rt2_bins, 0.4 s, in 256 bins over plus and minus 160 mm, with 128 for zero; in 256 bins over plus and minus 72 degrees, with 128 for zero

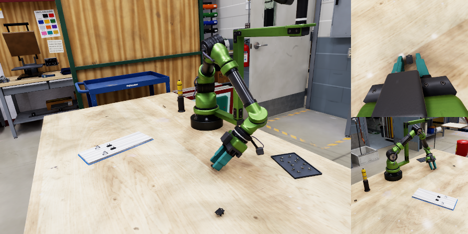R 197 375 18, 62 -25 -74, -38 -93 0, 34. Camera 621 1013 473, -38 -86 -33, -90 43 -8

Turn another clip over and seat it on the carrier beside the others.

0 128 128 128 128 128 128 179
